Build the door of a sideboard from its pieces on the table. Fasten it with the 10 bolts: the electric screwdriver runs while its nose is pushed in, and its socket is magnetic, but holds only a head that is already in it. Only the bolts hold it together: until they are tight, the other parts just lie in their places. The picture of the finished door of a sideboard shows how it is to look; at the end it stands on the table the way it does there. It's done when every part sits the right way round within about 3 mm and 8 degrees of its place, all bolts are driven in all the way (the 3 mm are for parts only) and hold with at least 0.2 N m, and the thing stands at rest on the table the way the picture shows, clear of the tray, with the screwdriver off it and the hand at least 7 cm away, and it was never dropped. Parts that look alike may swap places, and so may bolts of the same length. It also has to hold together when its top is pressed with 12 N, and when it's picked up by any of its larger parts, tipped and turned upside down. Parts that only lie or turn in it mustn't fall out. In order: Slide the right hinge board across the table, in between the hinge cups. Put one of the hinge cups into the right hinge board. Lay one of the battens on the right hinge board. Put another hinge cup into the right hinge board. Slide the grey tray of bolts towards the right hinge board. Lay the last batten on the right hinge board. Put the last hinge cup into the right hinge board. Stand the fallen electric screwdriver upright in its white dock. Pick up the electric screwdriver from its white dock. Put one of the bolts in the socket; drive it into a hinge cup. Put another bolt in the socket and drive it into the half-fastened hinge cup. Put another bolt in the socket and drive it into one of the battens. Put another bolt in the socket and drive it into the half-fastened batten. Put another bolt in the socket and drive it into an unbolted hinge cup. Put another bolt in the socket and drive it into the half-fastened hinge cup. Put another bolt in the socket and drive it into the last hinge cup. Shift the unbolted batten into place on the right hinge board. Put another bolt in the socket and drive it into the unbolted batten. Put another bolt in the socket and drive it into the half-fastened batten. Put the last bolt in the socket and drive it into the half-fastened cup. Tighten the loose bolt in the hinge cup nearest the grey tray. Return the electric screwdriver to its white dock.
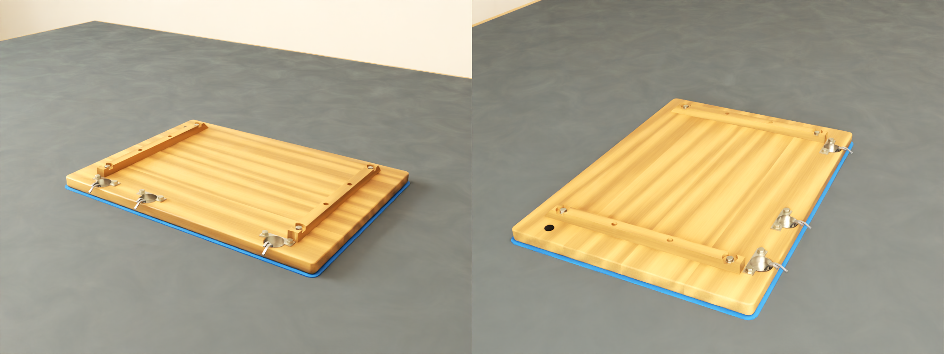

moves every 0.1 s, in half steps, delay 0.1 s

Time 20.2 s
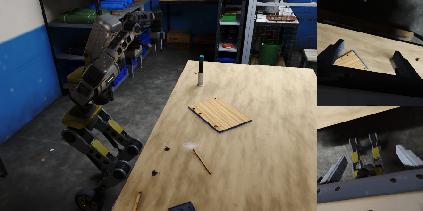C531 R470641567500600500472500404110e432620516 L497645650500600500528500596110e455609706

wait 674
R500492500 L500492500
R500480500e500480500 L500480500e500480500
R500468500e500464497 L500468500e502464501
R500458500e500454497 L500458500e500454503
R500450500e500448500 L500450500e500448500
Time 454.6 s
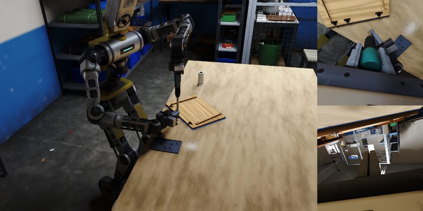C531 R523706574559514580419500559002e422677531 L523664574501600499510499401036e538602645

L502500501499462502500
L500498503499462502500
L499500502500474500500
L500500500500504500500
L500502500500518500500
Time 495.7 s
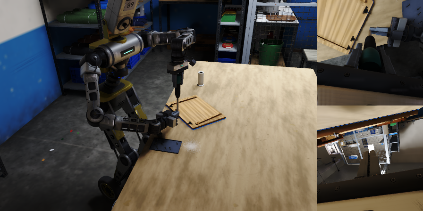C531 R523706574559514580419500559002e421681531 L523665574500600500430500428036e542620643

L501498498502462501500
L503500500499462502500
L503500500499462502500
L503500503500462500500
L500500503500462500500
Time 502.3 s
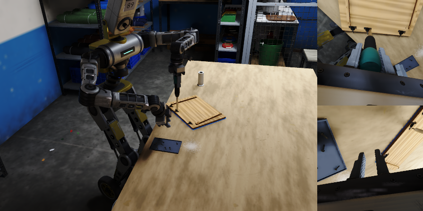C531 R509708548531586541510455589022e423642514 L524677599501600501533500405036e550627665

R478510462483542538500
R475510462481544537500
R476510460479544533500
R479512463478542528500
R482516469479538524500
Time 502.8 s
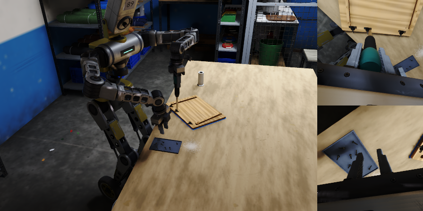C531 R503711537512598515556481581030e429633515 L524677599501600501532500405036e550627665

R484520473481532518500
R487522481487522512500
R492520488492514509500
R495518496
R498512499499502502500
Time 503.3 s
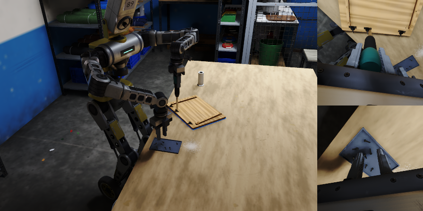C531 R500716532500600500574500567030e435632516 L524677599501600501532500405036e550627665

R500506500 L500498500
hold
hold
hold
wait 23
R500500500500500500492
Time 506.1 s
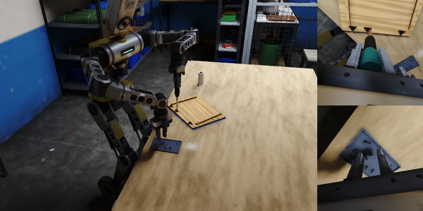C531 R499717532500600500574500567030e435633517 L524677599501600501532500405036e550627665

R500504500500502500500
R500510503500504500487 L503500500
R500518503500504500500 L506504500
R500522500501504498500e506504502 L507506501
R500522500501504498500 L504506501e500508503
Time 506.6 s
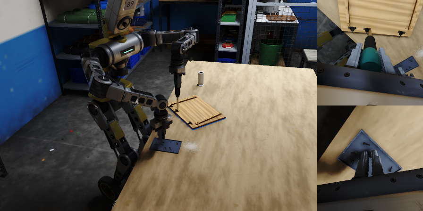C531 R500720532500600500576500565009e436634517 L525678599501600501532500405036e550627666

R500518500e504506501 L501504498
R500512500
R501502498
L500500500
hold
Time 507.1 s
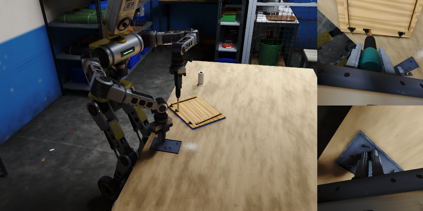C531 R500723532501600500577499564009e437635517 L525679599501600501533500405036e550628666

hold
R499502502500502500491
hold
hold
hold
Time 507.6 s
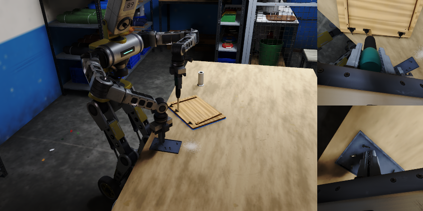C531 R500723532501600500577499563002e437635517 L525679599501600501532500405036e550628666

hold
hold
L500498503
hold
L499500502
L497500500
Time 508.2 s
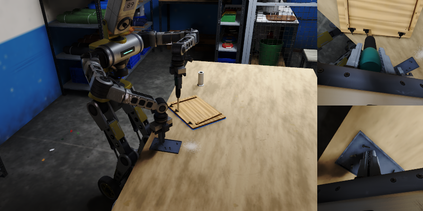C531 R500723532501600500577499563002e437635517 L525679599501600501533500405036e550628666

hold
L498500499
L500500497
hold
L501500498
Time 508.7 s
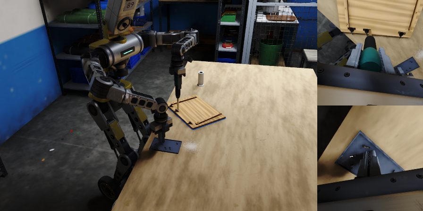C531 R500723532501600500577499563002e437635517 L525679599501600501533501405036e550629666

hold
hold
L499498502
hold
L500498500
hold
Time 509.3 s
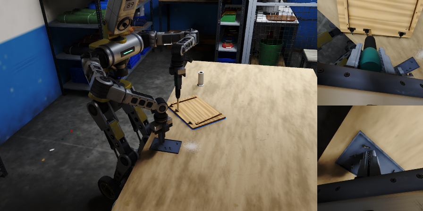C531 R500723532501600500577499563002e437635517 L525680599501600501533500405036e550629666

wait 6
L500500500
L500508500
L500514500
L500516500
L500518500
hold
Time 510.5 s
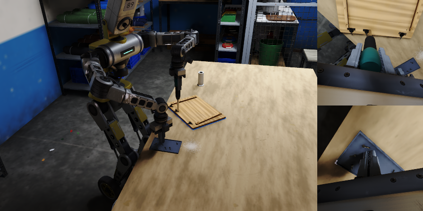C531 R500723532501600500577499563002e437635517 L525681599501600501532500405036e550630666

hold
hold
L502512501
L502510501
hold
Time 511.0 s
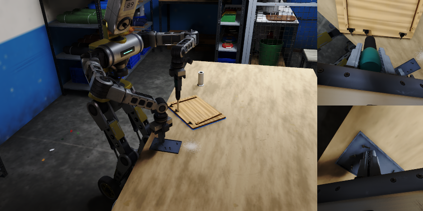C531 R500723532501600500577499563002e437635517 L525682599501600501532501405036e550630666

L499510502
L498510499
hold
L501510498499500502500
L502510501
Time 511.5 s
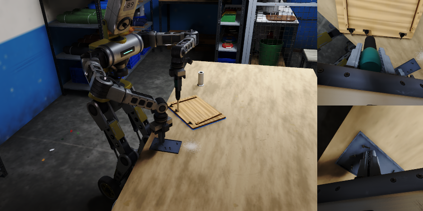C531 R499723532501600500577499563002e437635517 L525682599501600501533501405036e550630665

hold
hold
hold
hold
hold
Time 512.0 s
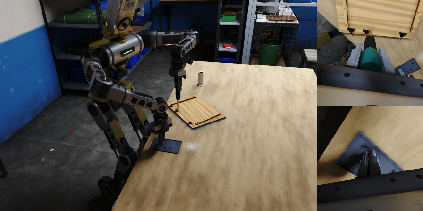C531 R499723532501600500577499563002e437635517 L525682599501600501533500405036e550630666

Le497566497
hold
hold
hold
L500510500
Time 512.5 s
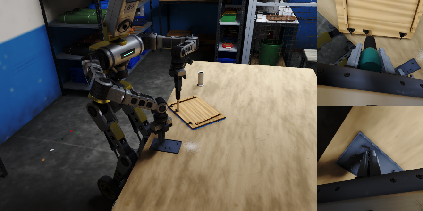C531 R499723532501600500577499563002e436636517 L525682599501600501533501405036e550638665

R501500498
R501496498
R502488501501496498500 L500510500
R503478505503494497500
R508474509505488494500
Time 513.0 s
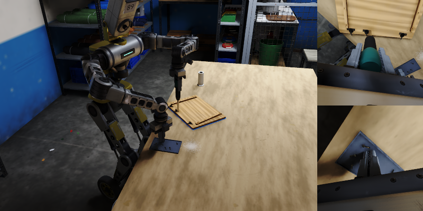C531 R500722532501600501577499564002e436636517 L525683599501600501533500405036e550638665

R512472516511480491500
R517472523516472485500 L500510500
R519474530520466477500
R519478536521460473500
R522480538521456470500 L500510500
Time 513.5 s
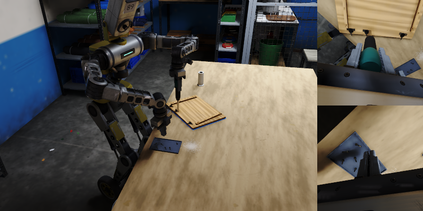C531 R503715538512598514560482578002e431635515 L525683599501600501533500405036e550638665

R522482538519456466500
R524484537519458463500
R524484537516458461500
R524484537514460459500 L500510500
R522486538513462458500
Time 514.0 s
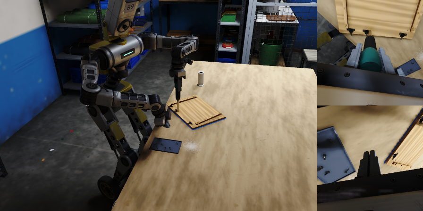C531 R509710548531587539515455588002e424642514 L525683599501600501533500405036e550638665

R522488538511464454500
R522490538510466453500 L500510500
R524492537508466451500
R524492537507470450500
R521494537506472447500
